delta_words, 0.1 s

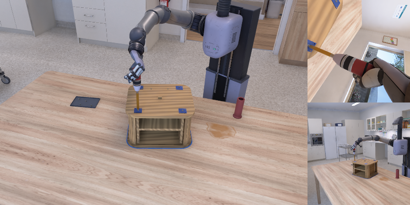R -94 552 984, -58 63 -51, 67 0 -74, 0, tips 15 43 100, 17 47 106, 4 36 100, -11 40 102. Base. Camera 912, 0 56 83, 100 -1 0

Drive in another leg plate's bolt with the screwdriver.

R right 1 down 3 away 4 tipaway 0t508523484i499470483m500500500r500500500 B500500500
